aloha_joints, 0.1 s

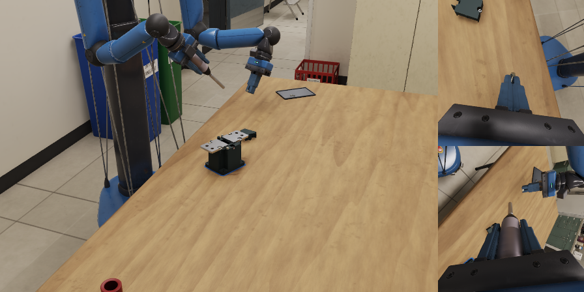R joints -15 -2 123 41 -98 32, 405 26 248, 7 69 -72, 0 72 70, 35. L joints 30 -2 100 29 -110 75, 390 275 92, 4 -50 -86, -99 -11 2, 3. Torso joints 736. Base. Camera 1642 -910 737, -69 56 -46, 64 77 -2
[0.515, -0.026, 1.742, 0.510, -1.919, 1.300, 0.03, -0.270, -0.030, 2.141, 0.721, -1.706, 0.558, 0.37, 0.736, 0.000, 0.000, 0.000]

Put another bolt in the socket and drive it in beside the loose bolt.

[0.422, -0.044, 1.750, 0.612, -1.905, 1.352, 0.06, -0.290, -0.041, 2.126, 0.716, -1.670, 0.553, 0.28, 0.736, 0.000, 0.000, 0.000]
